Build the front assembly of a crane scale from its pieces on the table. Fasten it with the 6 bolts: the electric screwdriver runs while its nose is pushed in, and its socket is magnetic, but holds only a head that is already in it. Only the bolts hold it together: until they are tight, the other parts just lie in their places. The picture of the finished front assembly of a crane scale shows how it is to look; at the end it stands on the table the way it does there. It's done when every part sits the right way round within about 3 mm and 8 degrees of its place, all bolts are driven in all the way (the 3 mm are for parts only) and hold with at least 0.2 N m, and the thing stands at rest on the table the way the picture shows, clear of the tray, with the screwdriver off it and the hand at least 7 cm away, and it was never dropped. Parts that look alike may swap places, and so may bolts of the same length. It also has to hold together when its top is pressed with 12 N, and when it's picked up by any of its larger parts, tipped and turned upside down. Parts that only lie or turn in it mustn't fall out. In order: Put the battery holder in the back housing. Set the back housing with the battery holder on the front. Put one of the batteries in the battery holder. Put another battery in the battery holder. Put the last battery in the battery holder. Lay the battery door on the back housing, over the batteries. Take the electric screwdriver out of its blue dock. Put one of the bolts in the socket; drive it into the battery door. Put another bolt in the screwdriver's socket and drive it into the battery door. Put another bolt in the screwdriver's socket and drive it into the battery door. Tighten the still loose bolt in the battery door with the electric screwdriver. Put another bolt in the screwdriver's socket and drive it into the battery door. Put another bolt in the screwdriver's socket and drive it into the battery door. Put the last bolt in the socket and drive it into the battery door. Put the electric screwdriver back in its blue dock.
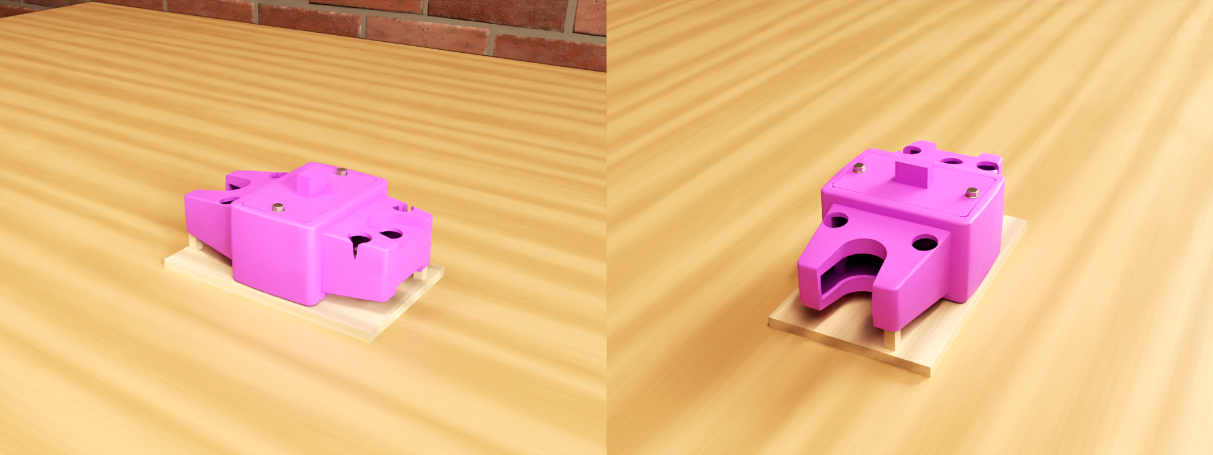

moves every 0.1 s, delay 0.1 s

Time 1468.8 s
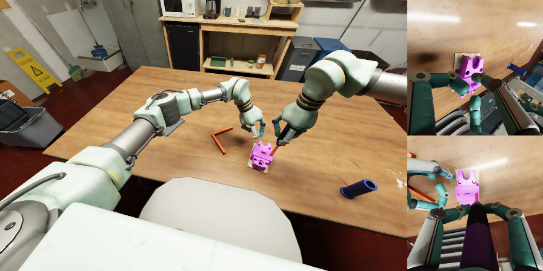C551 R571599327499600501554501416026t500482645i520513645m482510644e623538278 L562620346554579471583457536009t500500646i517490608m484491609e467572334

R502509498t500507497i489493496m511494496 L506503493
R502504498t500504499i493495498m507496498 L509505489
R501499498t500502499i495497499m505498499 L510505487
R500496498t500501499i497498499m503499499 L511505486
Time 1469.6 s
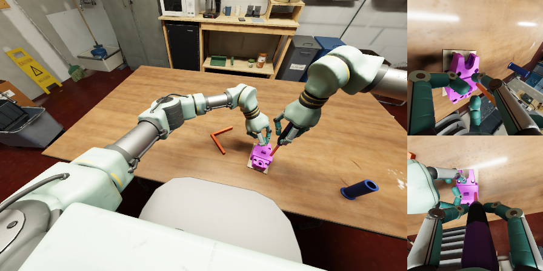C551 R573594328499600500556500417030t500479646i522513646m480510646e625533280 L569620341554579472582457538009t500500646i517490608m484491609e471571333

Rt500501500i499500500 L498507496
Rt500499500m499500500 L497508497
Ri499500499 L497511498
L498510498
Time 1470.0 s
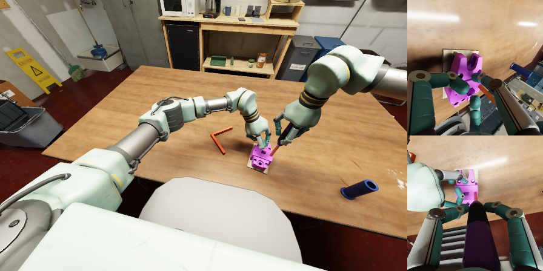C551 R573594328500600500556500417031t500478646i523513647m480511646e625533280 L569624340554579472582457537009t500500646i517490608m484491609e471574332

Rt500501500i499499500m501500500
hold
hold
hold
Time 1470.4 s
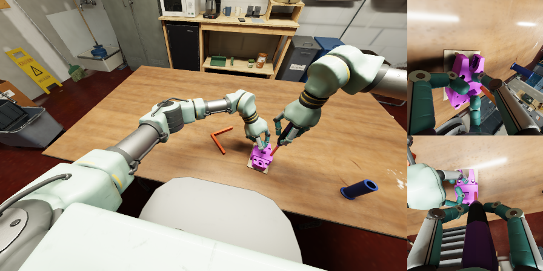C551 R573593328500600500556500417031t500478646i522513646m479511646e625533280 L569625340555579472582456537009t500500646i517490608m484491609e471575332

hold
Lt500500501
hold
Rt500502499i497498499m503499499
R499499500t500506498i493496497m507496497
R498499501t500507497i491495496m509495496
Ri491495496
R497498500t500506498
R499497499
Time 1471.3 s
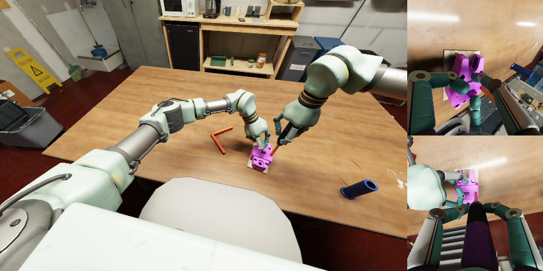C551 R573594328500600500556500417028t500480646i521513646m481511645e625533281 L569624340555579472582456537009t500500647i517490608m484491609e471575332

R500496499
R501496500
R499495501
R498494500
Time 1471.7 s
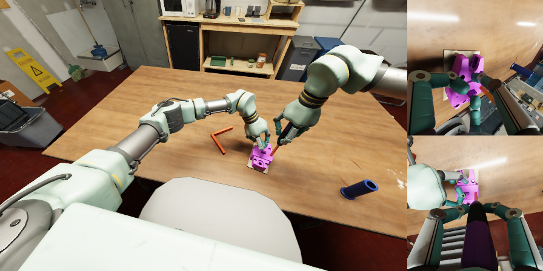C551 R573593328500600500556500417028t500480646i521513646m481510646e625533280 L569624340555579472582456537009t500500647i517490608m484491609e471575332

R497493499
R498491498
R499492498
R500494499
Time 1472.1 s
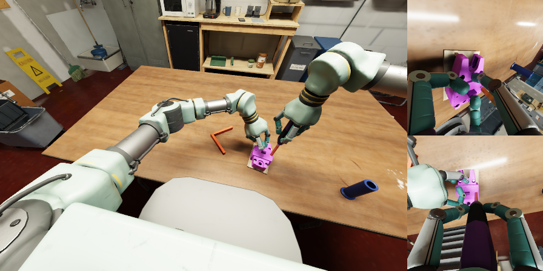C551 R573592328500600500556500417028t500480646i521513646m481510646e625532280 L569624340555579472582456537009t500500647i517490608m484491609e471575332

hold
Lt500501501
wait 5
R500496499i492494497
R505492497
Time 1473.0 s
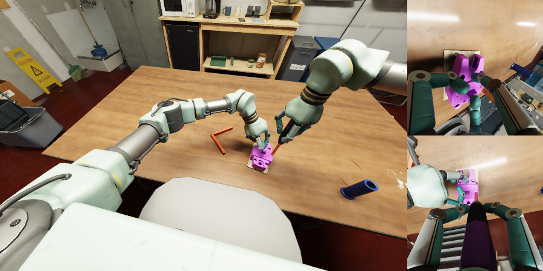C551 R573591328500600500556500417028t500480646i521513646m481510646e625532280 L569624340555579472582456537009t500500647i517490608m484491609e471575332

R509489495t500507497 L499501499
L500490499
L501480500t500501500
R499497499m508496497 L500476503
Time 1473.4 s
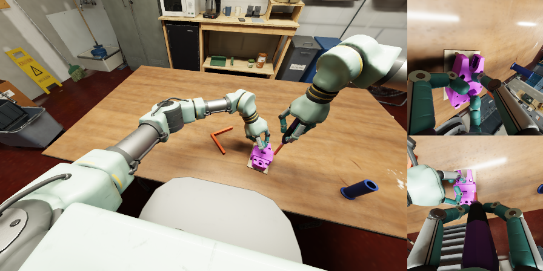C551 R576589327500600500556500417028t500480646i521512646m481511646e626531278 L569624340554579472582457538009t500500647i517490608m484491609e471574332

Ri491495496 L495479509t500500499
L486480517
L480479522t500499500
L477482523
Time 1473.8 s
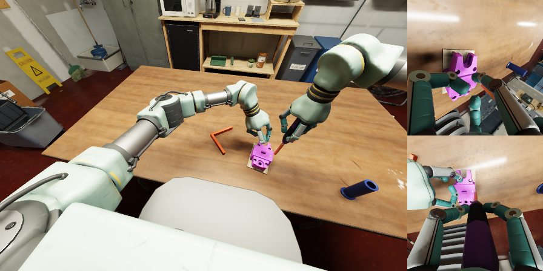C551 R575588327500600500556500417028t500480646i521513646m481511646e626530277 L568616343554579472582457537009t500501647i517490608m484491609e470569333

L479487520
L486492511
hold
hold
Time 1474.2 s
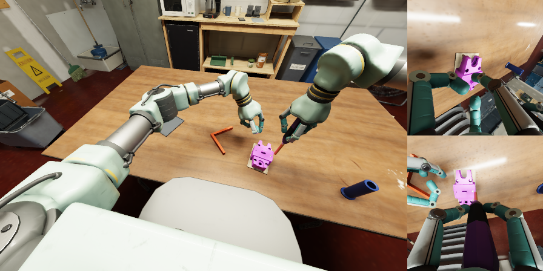C551 R575588327500600500556500417028t500480646i521513646m481511646e626530277 L561611351554579472582457538009t500500647i517490608m484491609e466565335

hold
hold
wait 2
Rt500506497
hold
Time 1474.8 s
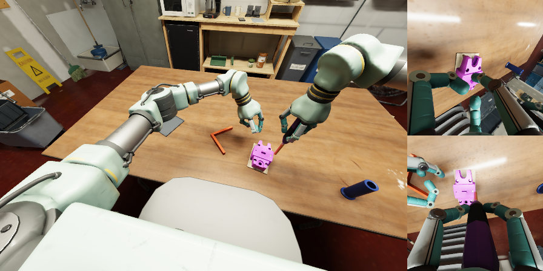C551 R575588327500600500556500417028t500480646i521513646m481511646e626530277 L561611351554579472582457538009t500500647i517490608m484491609e466565335

hold
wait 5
Rt500506498
hold
hold
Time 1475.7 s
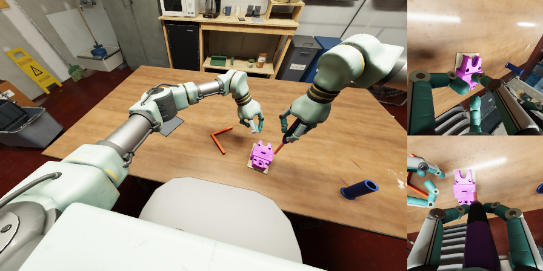C551 R575588327500600500556500417028t500480646i521513646m481511646e626530277 L561611351554579472582457538009t500500647i517490608m484491609e466565335

hold
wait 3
Rm508497497
hold
hold
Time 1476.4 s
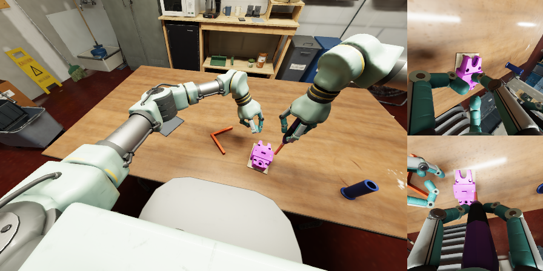C551 R575588327500600500556500417028t500480646i521513646m481511646e626530277 L561611351554579472582457538009t500500647i517490608m484491609e466565335

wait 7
Rm508496497
hold
hold
hold
hold
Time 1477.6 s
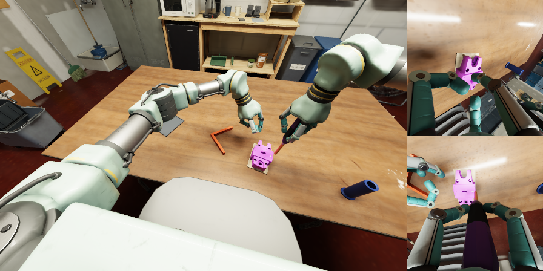C551 R575588327500600500556500417028t500480646i521513646m481511646e626530277 L561611351554579472582457538009t500500647i517490608m484491609e466565335

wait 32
Ri491495496
hold
hold
Rm509496496
hold
hold
hold
hold
hold
hold
hold
hold
hold
hold
hold
hold
hold
hold
hold
hold
hold
hold
hold
hold
hold
hold
R499497499t500508496i487492493m512494494
R499493499t500517491i477486486m523488486
R499487499t500526485i467480476m533482476
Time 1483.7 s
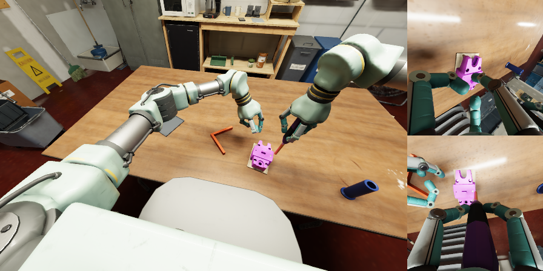C551 R575588327500600500556500417027t500480646i521512646m481510646e626530277 L561611351554579472582457538009t500500647i517490608m484491609e466565335

R500479499t500526485i467481476m533482476
R502473499i466481475
R504472498
R505475497
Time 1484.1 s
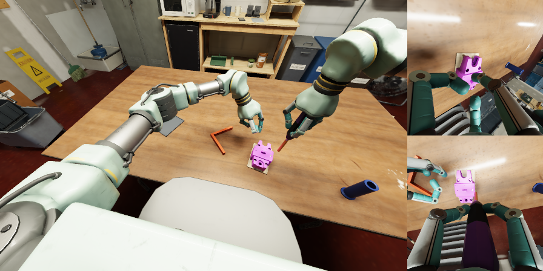C551 R576581327500600500556500417025t500482645i520513645m482509645e626527276 L561611351554579472582457538009t500500647i517490608m484491609e466565335

R503484498i467480476m533484477
hold
Ri468479476
hold
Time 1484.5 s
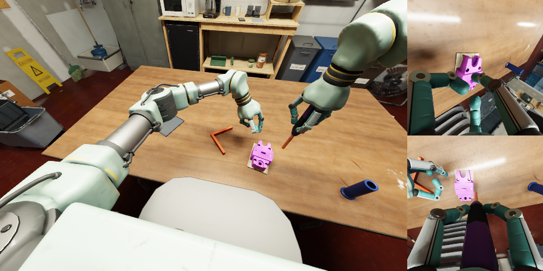C551 R578577326500600500556500417025t500482645i520513645m482509645e626524275 L561611351554579472582457538009t500500647i517490608m484491609e466565335

Rm533485477
hold
hold
hold
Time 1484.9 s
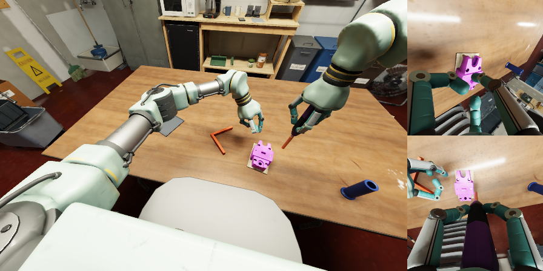C551 R578577326500600500556500417025t500482645i520512645m482510645e626524275 L561611351554579472582457538009t500500647i517490608m484491609e466565335

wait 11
Rt501525485
Rt501525485
hold
hold
hold
hold
hold
hold
hold
hold
hold
hold
Rt501525486m533485477
Rt501525486
Rt501525486
Rt501525486
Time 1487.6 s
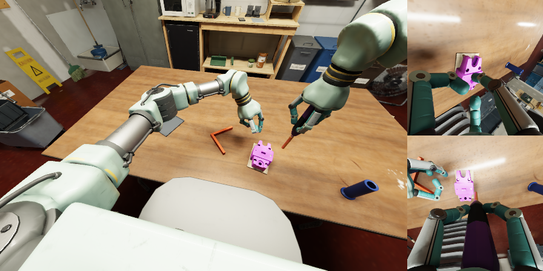C551 R578577326500600500556500417025t500482645i521512645m483510645e626524275 L561611351554579472582457538009t500500647i517490608m484491609e466565335

Rt501525486i466481476
Rt501525486
Rt501525485i466481475
Rt501525486
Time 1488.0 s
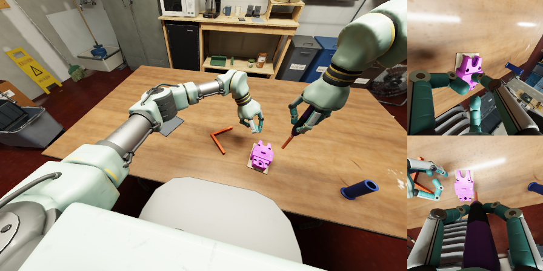C551 R578577326500600500556500417025t500482645i521512646m483510645e626524275 L561611351554579472582457538009t500500647i517490608m484491609e466565335

Rt501524486
Rt501524486
Rt501524486
Rt501524486
Rt501524486
Rt501524486
Rt501524486
Rt501524486
Rt501524486m532484477
Rt501524486
Rt501524486i465481475
Rt501524486i465481474
Rt501524486
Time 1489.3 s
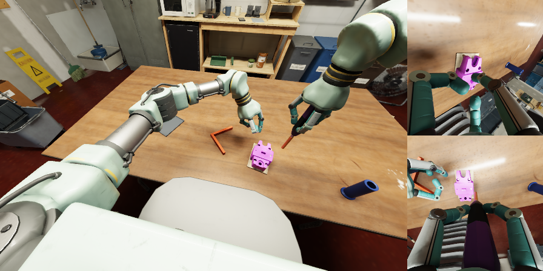C551 R578577326500600500556500417025t500482645i520512646m482510645e626524275 L561611351554579472582457538009t500500647i517490608m484491609e466565335

Rt501524486i466480474
Rt501524486
Rt501524486
Rt501524486
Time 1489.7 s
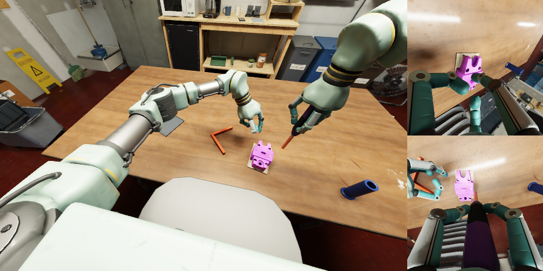C551 R578577326500600500556500417025t500482645i520513646m482510645e626524275 L561611351554579472582457538009t500500647i517490608m484491609e466565335

Rt501524486m533485477
Rt501524486
Rt501524486
Rt501524486
Rt501524486
Rt501524486
Rt501524486
Rt501524486
Rt501524486
Rt501524486
Rt501524486
Rt501524486
Rt501524486
Rt501524486
Rt501524486
Rt501524486
Rt501524486
Rt501524486
Rt501524486
Rt501524486
Rt501524486
Rt501524487m533486478
Rt501524487
